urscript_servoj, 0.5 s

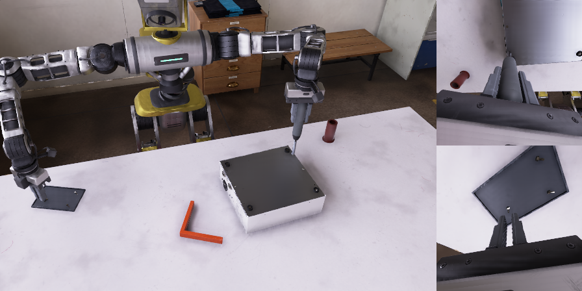R joints 38 91 -58 100 -93 70 -129, 336 -493 799, 0 1 -100, 67 74 1, 11. L joints 109 72 -93 104 -81 103 19, 402 361 1001, 0 0 -100, -24 -97 0, 30. Torso joints 356. Base. Camera 1271 -139 1710, -74 19 -65, 25 97 0
servoj([0.6571, 1.5859, -1.0067, 1.7438, -1.6155, 1.2218, -2.2449]) # right
rq_move(230) # right
servoj([1.8949, 1.2522, -1.6283, 1.8149, -1.4053, 1.7894, 0.3392]) # left
rq_move(185) # left
set_torso([0.356])
set_base([0.000, 0.000, 0.0000])

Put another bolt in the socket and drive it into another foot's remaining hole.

servoj([0.6581, 1.5842, -1.0053, 1.7438, -1.6173, 1.2256, -2.2426]) # right
servoj([1.8800, 1.2573, -1.6353, 1.8218, -1.4194, 1.7723, 0.3381]) # left
rq_move(255) # left
